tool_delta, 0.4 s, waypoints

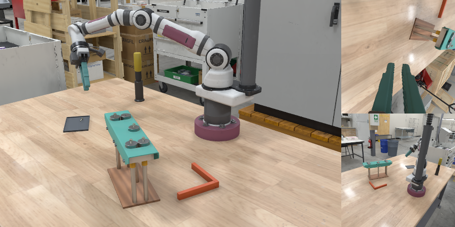R -308 404 1321, 23 69 -69, 39 -72 -58, 12. Camera 600, -1 36 93, 100 2 0

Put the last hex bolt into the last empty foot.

R510412479531506451500
